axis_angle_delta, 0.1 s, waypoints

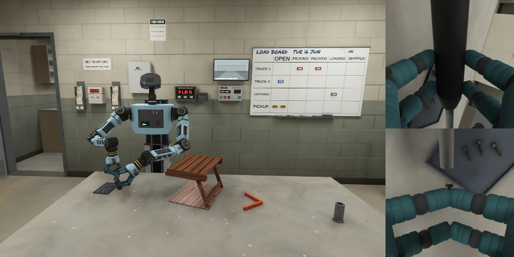R 450 -174 59, 0 1 -100, 50 -87 -1, 0, tips 19 -5 108, 19 5 108, -19 6 108, -19 -5 108. L 584 -90 73, 40 -72 -57, 28 -50 82, 22, tips 19 20 130, 19 -19 130, -19 -19 130, -19 20 130. Base. Camera 1825 425 625, -98 -6 -18, -6 100 0

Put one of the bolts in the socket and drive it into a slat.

right position: 0.3 0.2 0.0; rotation: -0.49 -0.65 0.58 0.4; thumb: 0.0 0.5 -0.4; index: 0.0 -0.7 -0.5; middle: 0.0 -0.8 -0.6; ring: 0.0 0.8 -0.6
left position: 0.0 0.0 0.1; gripper: 0.8; thumb: 0.0 -2.2 -0.9; index: 0.1 3.7 -2.2; middle: 0.1 3.7 -2.3; ring: 0.1 -3.7 -2.2
base: 0.0 -0.1 0.0
